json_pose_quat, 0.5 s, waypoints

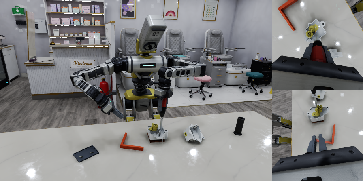R 439 -242 166, 1 70 -72, 100 -1 1, 10. L 460 -2 208, 0 -1 -100, -52 86 0, 33. Base. Camera 1327 -342 645, -92 19 -34, 20 98 1
{"right": {"position": [0.439, -0.242, 0.166], "rotation": [0.263, -0.656, -0.654, -0.268], "gripper": 0.010}, "left": {"position": [0.460, -0.002, 0.208], "rotation": [0.003, 0.268, -0.963, 0.003], "gripper": 0.033}, "base": [0.000, 0.000, 0.000]}

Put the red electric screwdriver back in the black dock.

{"right": {"position": [0.439, -0.242, 0.167]}, "left": {"position": [0.459, -0.001, 0.298], "rotation": [0.002, 0.268, -0.964, 0.003], "gripper": 0.024}}
